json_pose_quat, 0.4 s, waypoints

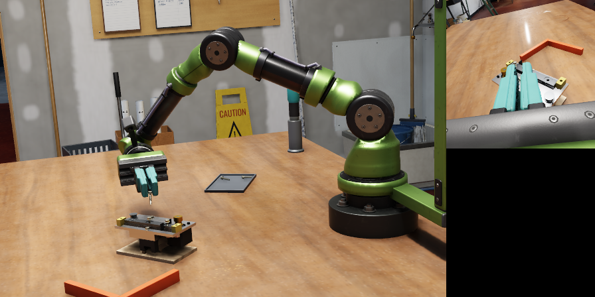R 419 -76 110, 1 99 -16, 100 -1 -1, 8. Camera 561 1185 455, -22 -95 -22, -97 24 -7
{"arm": {"position": [0.419, -0.076, 0.110], "rotation": [0.457, -0.542, -0.536, -0.458], "gripper": 0.008}}

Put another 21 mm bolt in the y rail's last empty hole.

{"arm": {"position": [0.453, -0.052, 0.098], "rotation": [0.455, -0.543, -0.536, -0.460], "gripper": 0.000}}
